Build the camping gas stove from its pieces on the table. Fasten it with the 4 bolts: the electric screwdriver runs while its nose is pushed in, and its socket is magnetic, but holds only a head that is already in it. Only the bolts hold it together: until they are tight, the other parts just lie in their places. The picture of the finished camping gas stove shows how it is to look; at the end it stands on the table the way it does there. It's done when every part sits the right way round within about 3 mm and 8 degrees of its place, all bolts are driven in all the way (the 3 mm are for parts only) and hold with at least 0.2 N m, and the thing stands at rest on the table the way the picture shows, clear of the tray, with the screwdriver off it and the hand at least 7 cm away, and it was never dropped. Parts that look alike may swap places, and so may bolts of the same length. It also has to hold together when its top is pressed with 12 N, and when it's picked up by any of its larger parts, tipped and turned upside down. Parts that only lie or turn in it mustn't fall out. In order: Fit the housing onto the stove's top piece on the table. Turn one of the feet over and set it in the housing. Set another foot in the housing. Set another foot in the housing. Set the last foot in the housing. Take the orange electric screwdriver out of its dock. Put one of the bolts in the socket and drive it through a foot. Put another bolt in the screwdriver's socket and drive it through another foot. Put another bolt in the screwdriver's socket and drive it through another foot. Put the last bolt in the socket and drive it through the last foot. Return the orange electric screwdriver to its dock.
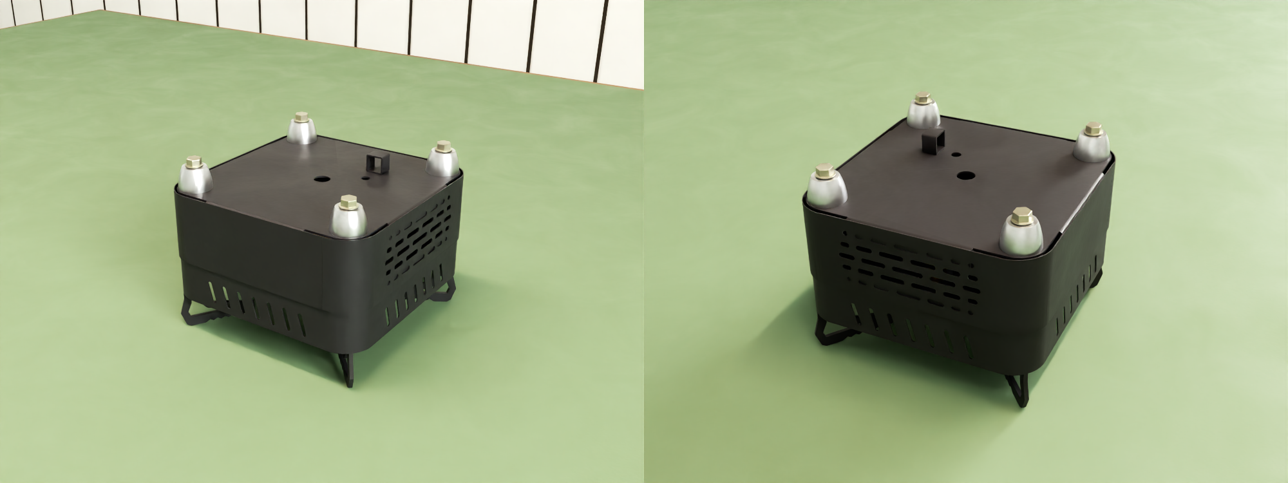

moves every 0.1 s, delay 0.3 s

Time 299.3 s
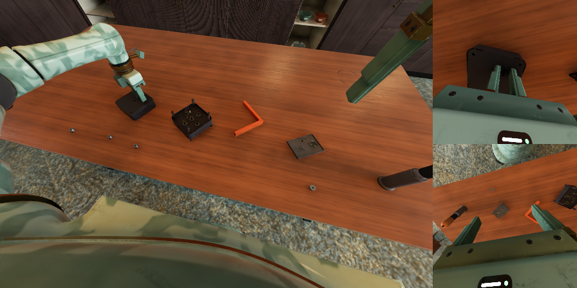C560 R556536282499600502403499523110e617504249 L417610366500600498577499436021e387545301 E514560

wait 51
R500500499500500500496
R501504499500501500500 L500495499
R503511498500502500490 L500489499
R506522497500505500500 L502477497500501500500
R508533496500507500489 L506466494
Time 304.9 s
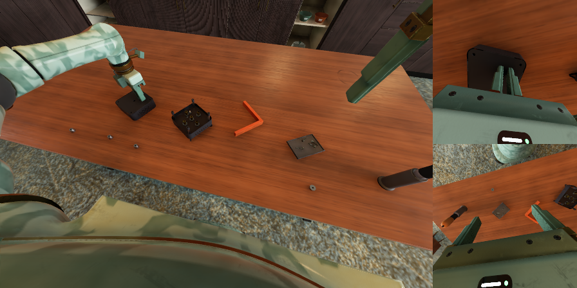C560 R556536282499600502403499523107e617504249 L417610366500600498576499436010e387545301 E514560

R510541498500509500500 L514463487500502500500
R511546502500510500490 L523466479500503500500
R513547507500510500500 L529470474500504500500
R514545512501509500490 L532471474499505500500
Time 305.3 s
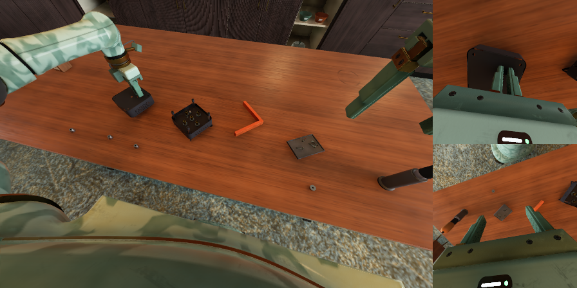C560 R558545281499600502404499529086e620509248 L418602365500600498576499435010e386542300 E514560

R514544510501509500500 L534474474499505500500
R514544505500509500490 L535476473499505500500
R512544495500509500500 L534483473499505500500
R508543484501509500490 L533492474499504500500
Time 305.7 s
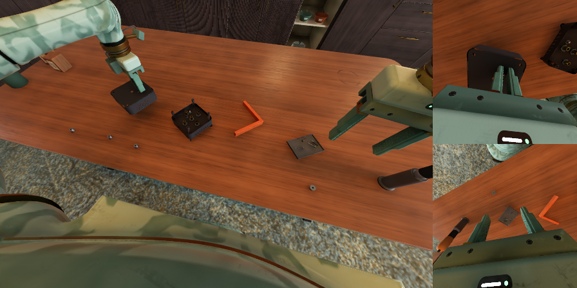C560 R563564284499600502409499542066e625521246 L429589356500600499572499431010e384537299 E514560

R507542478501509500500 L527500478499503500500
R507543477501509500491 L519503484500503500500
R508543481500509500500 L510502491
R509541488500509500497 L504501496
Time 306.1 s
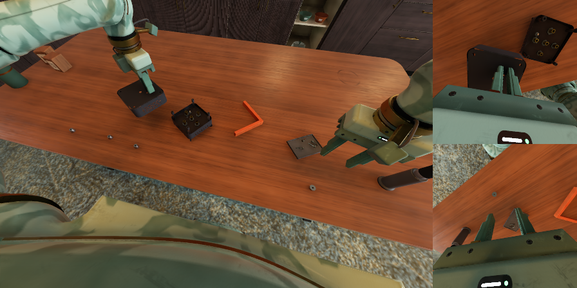C560 R568585281500600502417499555046e629533239 L445583344499600498567499426010e387533302 E514560

R508534495500508500500
R506525497500505500500
R503514498
R501505499501501499500
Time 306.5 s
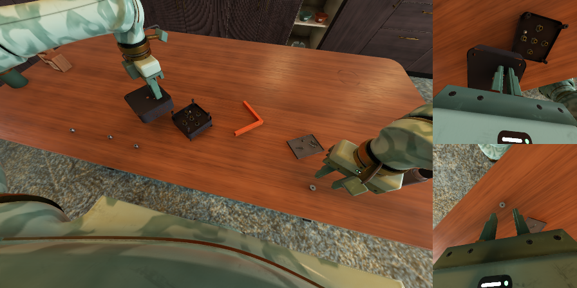C560 R572603275500600502425499566034e631541232 L448584341499600498566499425010e387534302 E514560

hold
R500499500500500500500
hold
hold
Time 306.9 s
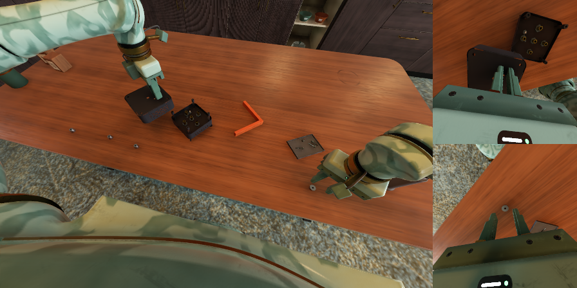C560 R573609275500600502427499568034e631542231 L448584341500600498566499425010e387534302 E514560

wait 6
L500499500500500501500
hold
hold
hold
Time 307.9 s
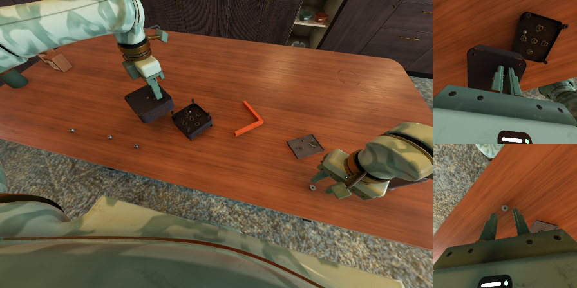C560 R573608275500600502427499568034e631542231 L448584341500600498566499425010e387534302 E514560

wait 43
L505498499
L512499498500500499500
L522499499500500498500
L532499499500499497500e519496514
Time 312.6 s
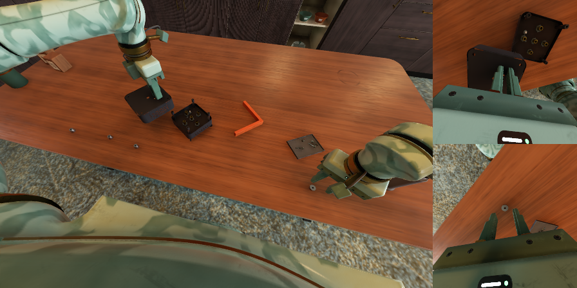C560 R573608275500600502427499568034e631542232 L449584341499600498566499425010e388534303 E514560

L541499499500499497500
L546498498500499497500
L544501497500500496500
L540506497500500496500
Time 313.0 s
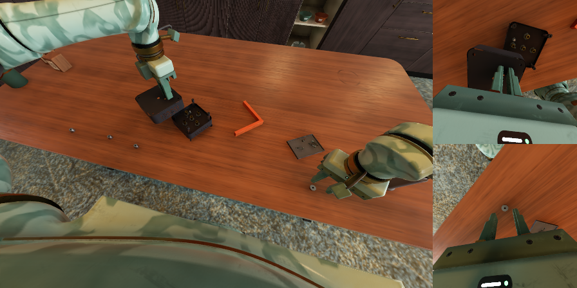C560 R573608275500600502427499568034e631542232 L459584341502600498567497425010e393533306 E514560

L528513498
L515519499
L504519500
L500516500
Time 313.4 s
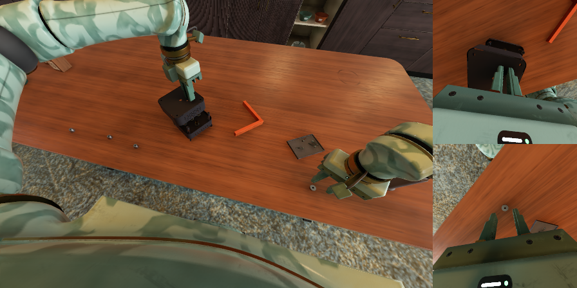C560 R573608275500600502427499568034e631542231 L478586340507600497566493426010e407534314 E514560

L499509499
hold
hold
hold
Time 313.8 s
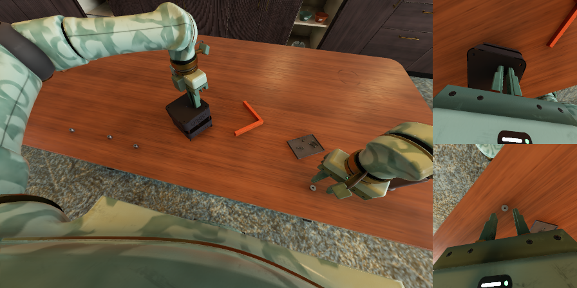C560 R573608275500600502427499568034e631542231 L479593340507600497566493426010e407538314 E514560

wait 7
L500500499
L500502499
L501503499
L501503498
L501503498
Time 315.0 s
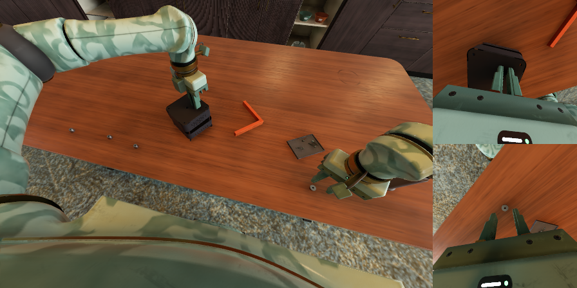C560 R573608275500600502427499568034e631542231 L479594340507600497566493426010e407538314 E514560

L501503498
L502501498
L503500499
hold
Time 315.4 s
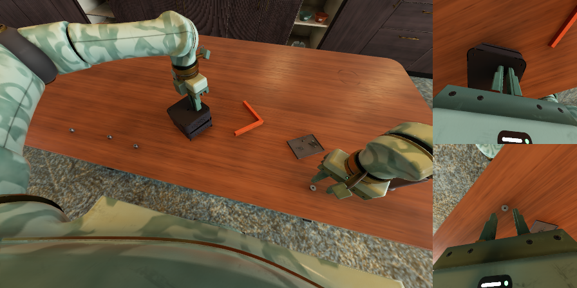C560 R573608274500600502427499568034e631542231 L479596339507600497566493426010e408539314 E514560

L502500499
L502500499500499500500
L502500499500499501500
L501500500500500502500
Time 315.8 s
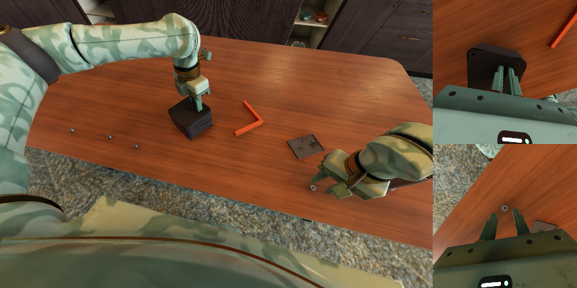C560 R573608275500600502427499568034e631542231 L480596339507600497566494426010e409539315 E514560

L501501500500500502500
L502502499500500502500
L502502499500500502500
L502502499500500502500
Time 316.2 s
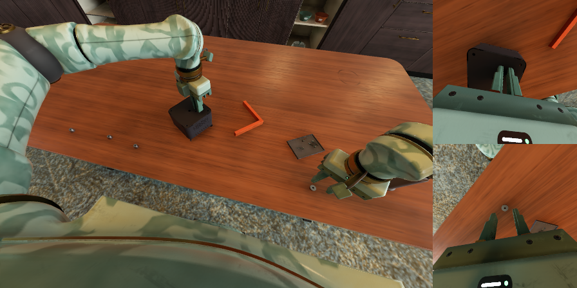C560 R573608274500600502427499568034e631542231 L481597339504600497567495426010e410539315 E514560

L502502499500500502500
L501502499500500502500
L501501499
L501501499
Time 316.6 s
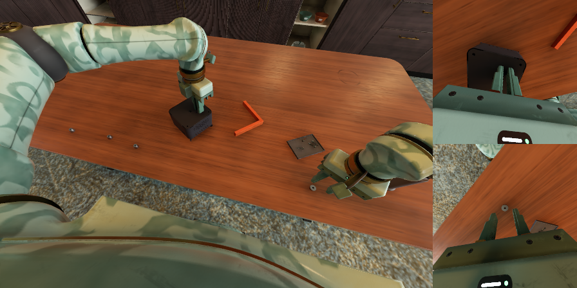C560 R573608275500600502427499568034e631542231 L481598339500600497567498426010e413539316 E514560

L500502499
L500502499
L500502499500500500500
hold
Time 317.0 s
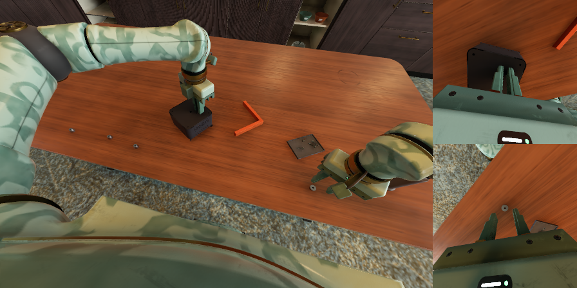C560 R573608274500600502427499568034e631542231 L481599339498600498567499426010e414539317 E514560

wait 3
L500502499500500500514
L500503499500500500513
hold
hold
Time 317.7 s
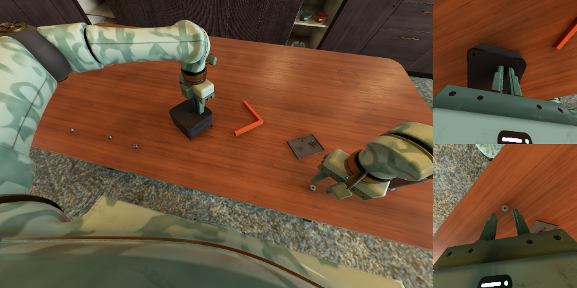C560 R573608275500600502427499568034e631542232 L482599339499600498567499426024e414539317 E514560

hold
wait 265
R500500499500500500495
R500504500
R500511500500500500497
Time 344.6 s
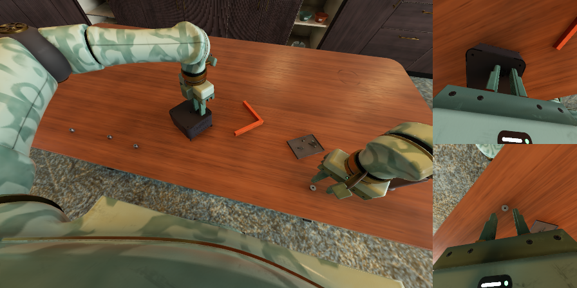C560 R573608275500600502427499568034e631542231 L482600339499600498567499426023e413539317 E514560

R500517500
R501521500
R501518501
R500513501
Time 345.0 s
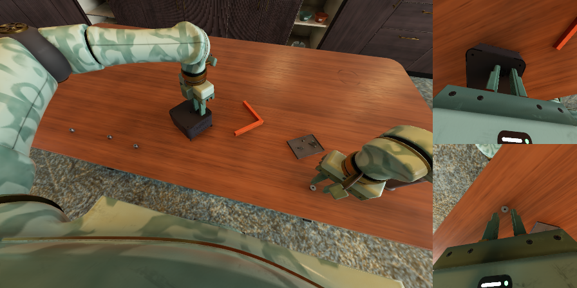C560 R573612275500600502427499568026e631544232 L482600339499600498567499426023e413539317 E514560

R499507500
R500503500
hold
R500500500500500500487
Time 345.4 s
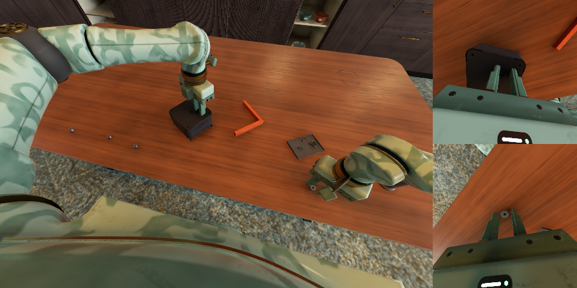C560 R574618275500600502427499568026e630547233 L481600339499600498567499426023e413539317 E514560

hold
hold
hold
hold
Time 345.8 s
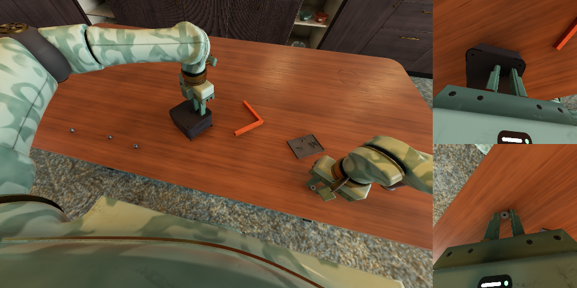C560 R574619275500600502427499568017e630547233 L481600339499600498567499426023e413539317 E514560

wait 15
R500498499 L499500499
R500492499 L500494499
R498484500501501501500 L501485499500500499500
R491474505502503507500 L505475494498502492500
R482466511503504514500 L511470487496504484504
R473466523504506521500 L517474481495507476500
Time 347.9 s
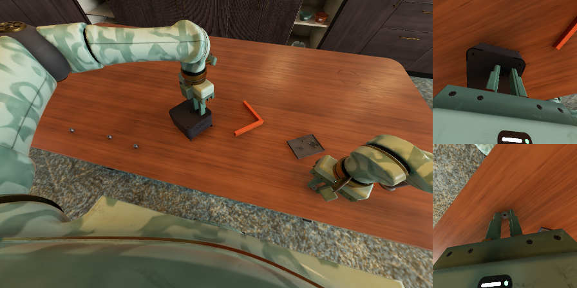C560 R574617275500600502427499568017e630546232 L482598339499600498567499426023e413539317 E514560

R468470534505508527500 L521482477495508471500
R466472538504509531500 L522486475495508469500
R465470535504509533500 L522484474496508468500
R461469526504509533500e499507499 L522482474497507467500
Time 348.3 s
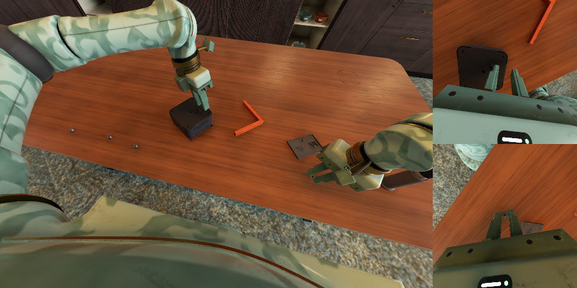C560 R565604282478597507435480573017e631543230 L487588333524597492558479422027e407538314 E514560

R457469516503509534500 L521482475497507467500
R454468508502508534500 L521482474498506467500
R453468504501507535500 L520481473499505467500
R453466503500505535500 L519480473499505466500
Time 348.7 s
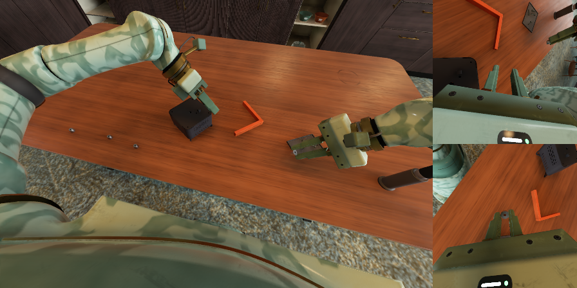C560 R547589295435574518464449579017e630547231 L497580321567572481530451418027e393551305 E514560

R455465506499504535500 L518479474500504466504
R461467510499503533500 L516481476500502468500
R467471513499503530500 L514483478500501471500
R476478512499502524500 L510486484500501477497
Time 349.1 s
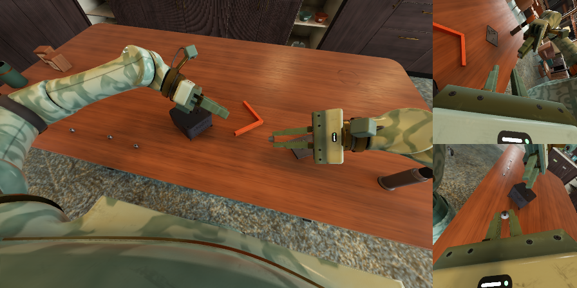C560 R531577297412541523494441580017e629553231 L504574312589539475502444417027e389561299 E514560

R484485509499502517500 L506490490500500484500
R491493504499501509500 L503495495
R496498501 L502498497500500497500
hold
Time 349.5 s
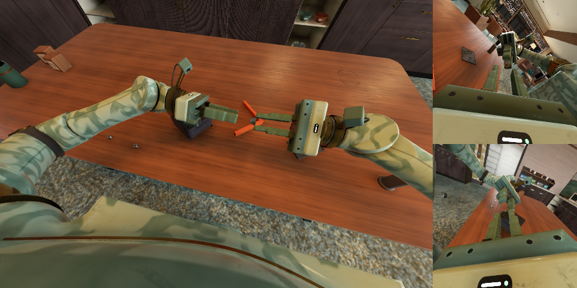C560 R519566302404506526518445581017e623568236 L509567304596506474481447417028e391577290 E514560

hold
hold
hold
hold
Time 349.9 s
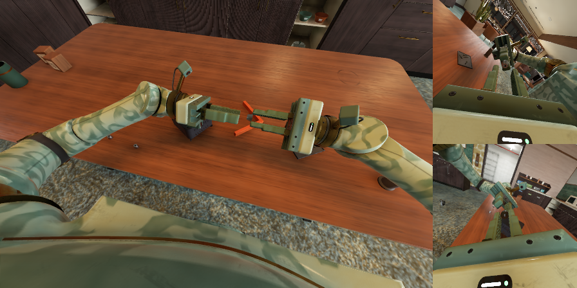C560 R517566302404501526522446581017e620572237 L509567303597501474478449417028e392580288 E514560

R500499500
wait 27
L501499499
L507498499
L512496499500500500503
L514497498
L512498497500500500493
L509499498
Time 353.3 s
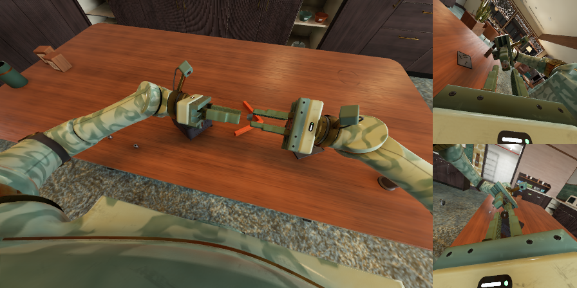C560 R517565303404501526522446581017e620572237 L511566303597501474478448417029e394581289 E514560

L506499499
hold
L501500499500500500490
L500500499
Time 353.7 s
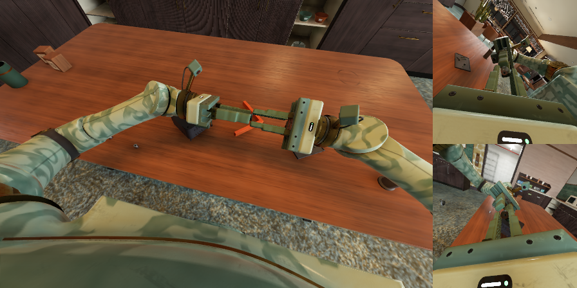C560 R517565303404501526522446581017e620572237 L516566303597501474478448417024e398581292 E514560

hold
hold
hold
hold
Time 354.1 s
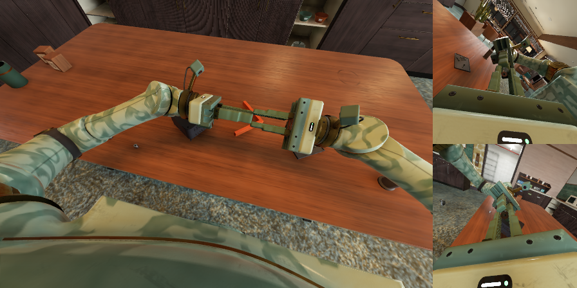C560 R517565303404501526522446581017e621572237 L516566303597501474478448417017e398581292 E514560

hold
hold
hold
R499499499500500500514
R499499499500500500511
R500499500
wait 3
